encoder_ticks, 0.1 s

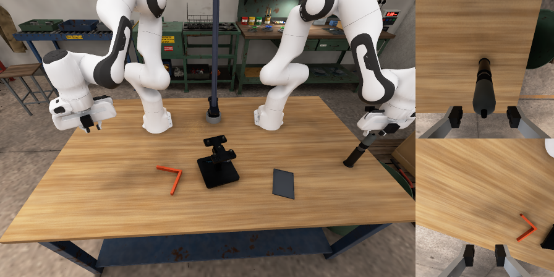R joints -26 -27 1 154 0 53 -50, 399 -521 280, 0 -1 -100, -43 91 -1, 28. L joints -2 -3 -40 140 -3 43 -40, 412 683 221, 0 0 -100, 0 100 0, 60. Camera 991 -105 770, -72 5 -69, 6 100 1
1750,1744,2060,3800,2052,2647,1474,28,2021,2009,1591,3638,2010,2536,1594,60

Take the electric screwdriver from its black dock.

1750,1743,2059,3801,2053,2646,1474,28,2023,2041,1589,3649,2039,2500,1573,60
